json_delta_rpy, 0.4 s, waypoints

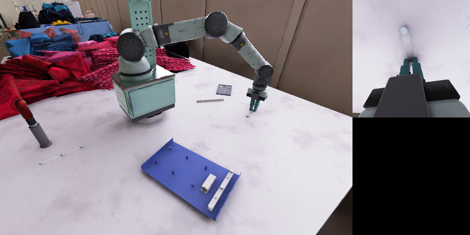R 316 502 14, 0 0 -100, -96 -27 0, 12. Camera 772 -308 553, -69 44 -58, 56 83 -3

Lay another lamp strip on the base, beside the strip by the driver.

{"arm": {"position": {"x": 0.0, "y": 0.0, "z": 10.3}, "grip": 0.04}}
